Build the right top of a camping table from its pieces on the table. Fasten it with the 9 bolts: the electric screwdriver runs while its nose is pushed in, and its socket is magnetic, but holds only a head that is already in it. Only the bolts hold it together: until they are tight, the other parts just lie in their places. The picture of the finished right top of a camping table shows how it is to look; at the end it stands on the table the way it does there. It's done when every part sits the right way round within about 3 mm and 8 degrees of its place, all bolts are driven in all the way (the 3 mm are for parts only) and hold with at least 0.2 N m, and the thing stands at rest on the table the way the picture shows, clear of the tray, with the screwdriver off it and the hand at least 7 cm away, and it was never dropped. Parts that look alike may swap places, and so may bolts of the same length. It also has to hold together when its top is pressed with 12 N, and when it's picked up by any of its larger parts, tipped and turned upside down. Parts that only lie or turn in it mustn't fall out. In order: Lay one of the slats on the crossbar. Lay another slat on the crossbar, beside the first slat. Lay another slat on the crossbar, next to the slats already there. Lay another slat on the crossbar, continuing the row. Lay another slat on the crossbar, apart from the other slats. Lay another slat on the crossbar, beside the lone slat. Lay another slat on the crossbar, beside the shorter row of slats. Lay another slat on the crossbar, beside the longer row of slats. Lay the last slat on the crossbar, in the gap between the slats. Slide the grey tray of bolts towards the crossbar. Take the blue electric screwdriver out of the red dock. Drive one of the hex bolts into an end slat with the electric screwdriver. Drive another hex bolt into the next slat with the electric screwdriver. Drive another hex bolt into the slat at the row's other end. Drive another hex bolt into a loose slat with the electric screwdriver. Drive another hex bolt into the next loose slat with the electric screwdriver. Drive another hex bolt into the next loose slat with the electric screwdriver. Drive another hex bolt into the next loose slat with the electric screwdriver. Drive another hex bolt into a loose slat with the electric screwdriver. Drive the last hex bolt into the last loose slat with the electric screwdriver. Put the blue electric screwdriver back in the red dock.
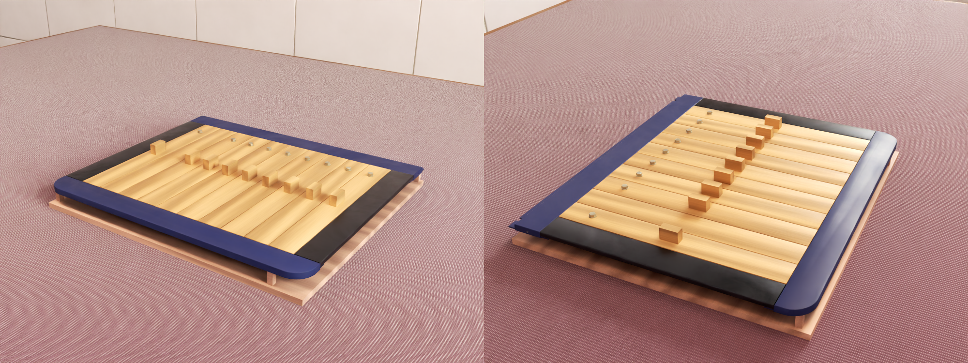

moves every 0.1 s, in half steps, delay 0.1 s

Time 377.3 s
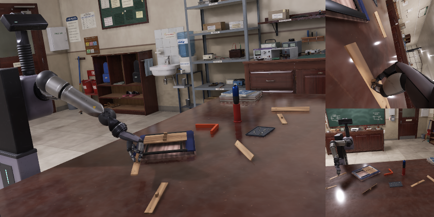C512 R463609569503594466600496497000t513531604i514546605m506538553r492536547e379530602

R522498571502450499500
R525498572502450499500
R526496573502450499500
R525496572500448500500
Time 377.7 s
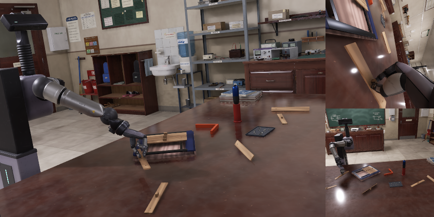C512 R466609580513594469597495524000t513531604i514546605m506538553r492536547e375535600

R525494572500448500500
R525494569502448499500
R525496569502450499500
R527496568502450499500
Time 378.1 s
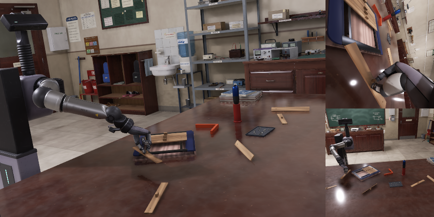C512 R470609591521594474586495550000t513531604i514546605m506538553r492536547e373545599

R527498568502450499500
R526498566502450499500
R524498567502450499500
R524496567502450499500
